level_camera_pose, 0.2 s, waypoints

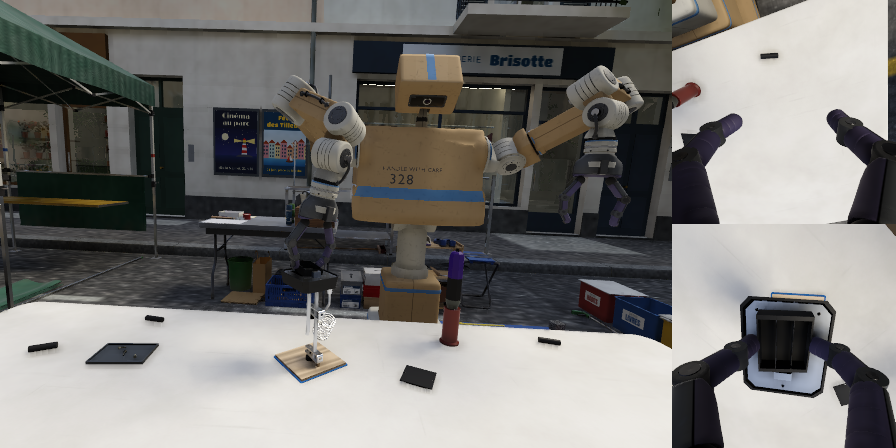R -54 190 718, -19 98 2, 78 14 61, 41, tips 0 -29 146, 0 29 146. L 596 76 784, 0 100 0, 95 0 -30, 77, tips 0 47 146, 0 -46 146. Base. Camera 409, 1 14 99, 100 -4 0
R486548429481598502578514561041t500500500i500500500 L649519446500600500595500470077t500500500i500500500 B500500500

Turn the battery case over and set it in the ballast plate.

R487548430482598502579513561027t500520494i500471491 Li500499500 B500501500
